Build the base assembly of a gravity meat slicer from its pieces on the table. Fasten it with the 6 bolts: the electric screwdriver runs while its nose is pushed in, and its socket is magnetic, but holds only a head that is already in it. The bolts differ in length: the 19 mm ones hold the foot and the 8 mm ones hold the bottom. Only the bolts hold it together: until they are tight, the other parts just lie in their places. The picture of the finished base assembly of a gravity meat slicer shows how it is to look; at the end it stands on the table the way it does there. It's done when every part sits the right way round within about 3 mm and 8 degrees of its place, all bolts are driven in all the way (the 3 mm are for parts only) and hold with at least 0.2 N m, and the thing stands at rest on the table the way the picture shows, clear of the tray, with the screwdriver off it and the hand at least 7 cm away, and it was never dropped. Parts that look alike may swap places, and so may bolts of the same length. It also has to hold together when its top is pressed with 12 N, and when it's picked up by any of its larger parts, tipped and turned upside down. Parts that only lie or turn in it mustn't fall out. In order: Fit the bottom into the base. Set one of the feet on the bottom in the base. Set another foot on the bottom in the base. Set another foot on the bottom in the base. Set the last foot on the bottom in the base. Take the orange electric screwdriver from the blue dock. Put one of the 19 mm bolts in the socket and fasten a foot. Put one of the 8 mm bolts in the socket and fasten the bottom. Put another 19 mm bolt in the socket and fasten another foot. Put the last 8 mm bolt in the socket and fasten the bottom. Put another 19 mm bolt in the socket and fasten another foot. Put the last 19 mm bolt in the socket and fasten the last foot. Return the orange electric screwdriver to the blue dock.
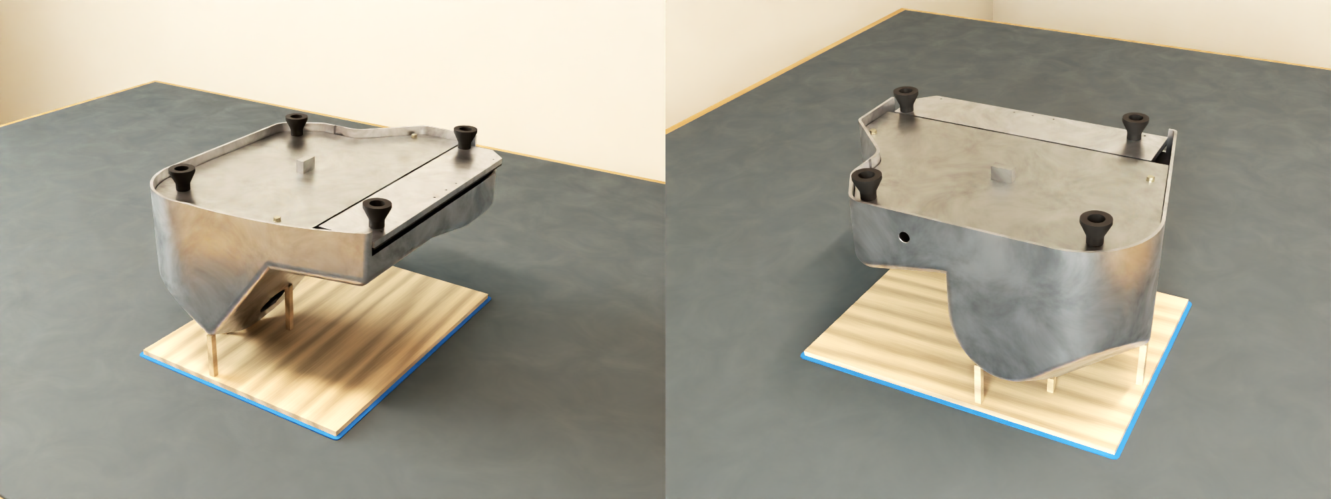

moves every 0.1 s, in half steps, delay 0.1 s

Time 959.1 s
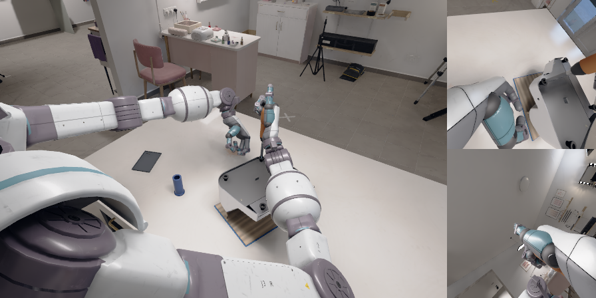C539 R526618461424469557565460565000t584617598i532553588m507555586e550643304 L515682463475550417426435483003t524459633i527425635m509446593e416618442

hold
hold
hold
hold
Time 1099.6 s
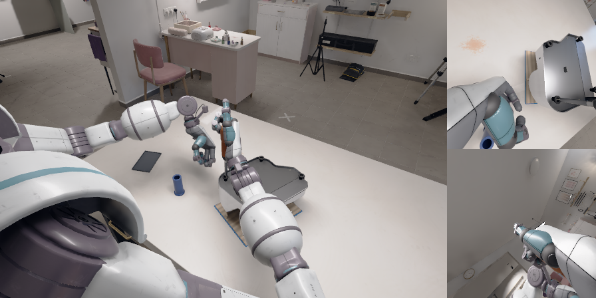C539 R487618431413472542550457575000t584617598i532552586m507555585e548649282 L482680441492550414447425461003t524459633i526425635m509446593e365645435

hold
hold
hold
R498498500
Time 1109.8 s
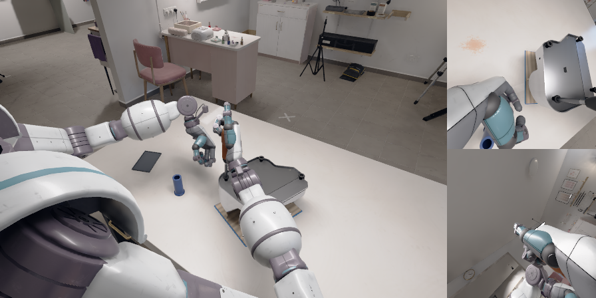C539 R488621432414471541550457575000t584617598i532552586m507555585e547650282 L482680441492550414447425461003t524459633i526425635m509446593e365645435

hold
hold
hold
hold
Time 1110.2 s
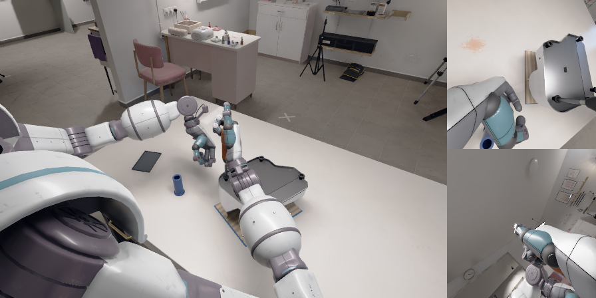C539 R488621432414471541550458575000t584617598i532552586m507555585e547650282 L482680441492550414447425461003t524459633i526425635m509446593e365645435

hold
hold
hold
hold
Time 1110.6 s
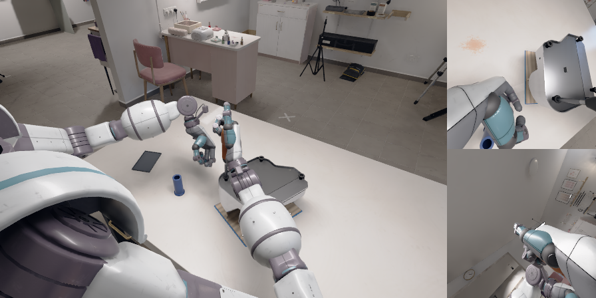C539 R488621432414471541550458575000t584617598i532552586m507555585e547650282 L482680441492550414447425461003t524459633i526425635m509446593e365645435

hold
hold
hold
hold
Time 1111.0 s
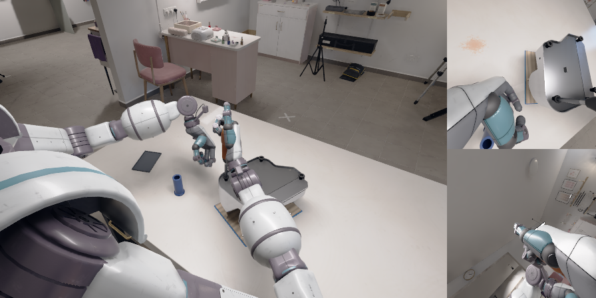C539 R488621432414471541550458575000t584617598i532552586m507555585e547650282 L482680441492550414447425461003t524459633i526425635m509446593e365645435

hold
hold
hold
hold
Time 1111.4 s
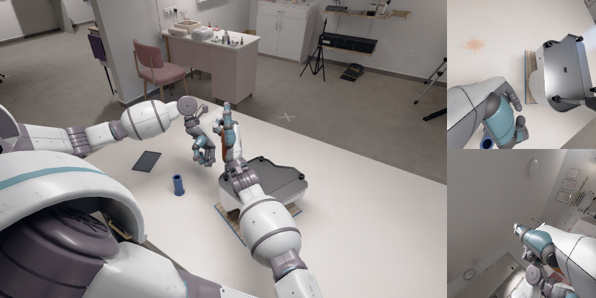C539 R488621432414471541550458575000t584617598i532552586m507555585e547650282 L482680441492550414447425461003t524459633i526425635m509446593e365645435

hold
hold
hold
hold
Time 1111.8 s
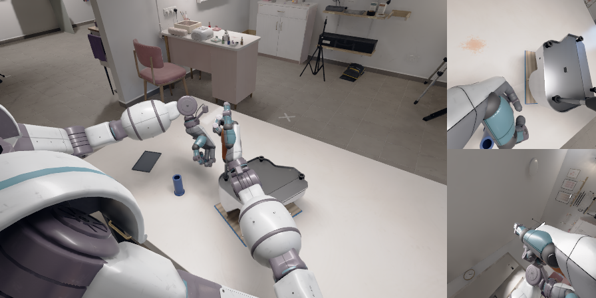C539 R488621432414471541550458575000t584617598i532552586m507555585e547650282 L482680441492550414447425461003t524459633i526425635m509446593e365645435

hold
hold
hold
hold
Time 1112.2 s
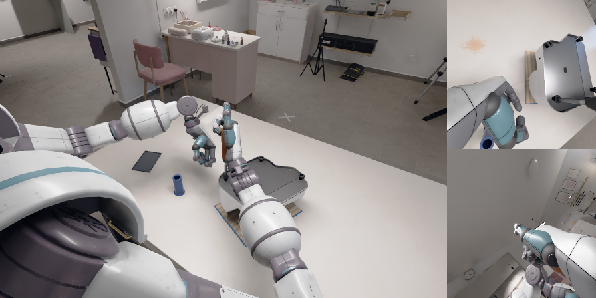C539 R488621432414471541550458575000t584617598i532552586m507555585e547650282 L482680441492550414447425461003t524459633i526425635m509446593e365645435

hold
hold
hold
hold
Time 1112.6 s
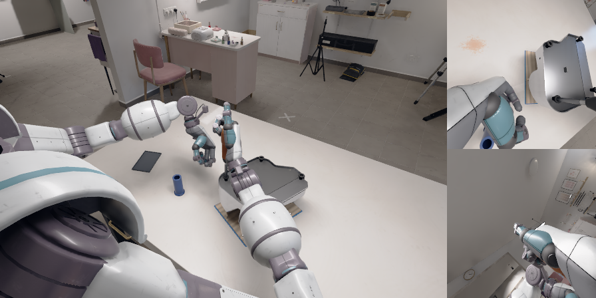C539 R488621432414471541550458575000t584617598i532552586m507555585e547650282 L482680441492550414447425461003t524459633i526425635m509446593e365645435

hold
hold
hold
hold
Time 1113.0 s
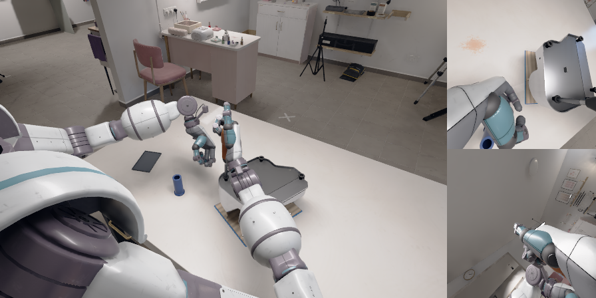C539 R488621432414471541550458575000t584617598i532552586m507555585e547650282 L482680441492550414447425461003t524459633i526425635m509446593e365645435

hold
hold
hold
hold
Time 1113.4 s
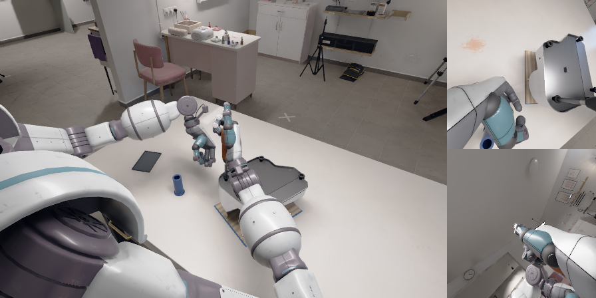C539 R488621432414471541550458575000t584617598i532552586m507555585e547650282 L482680441492550414447425461003t524459633i526425635m509446593e365645435

hold
hold
hold
hold
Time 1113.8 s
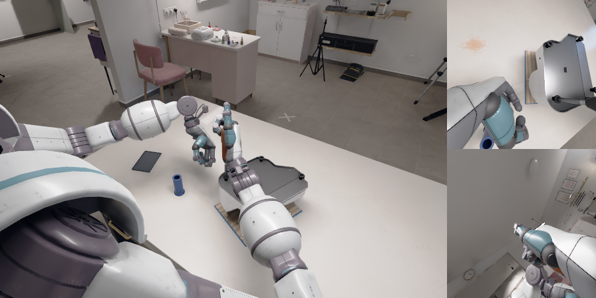C539 R488621432414471541550458575000t584617598i532552586m507555585e547650282 L482680441492550414447425461003t524459633i526425635m509446593e365645435

hold
hold
hold
hold
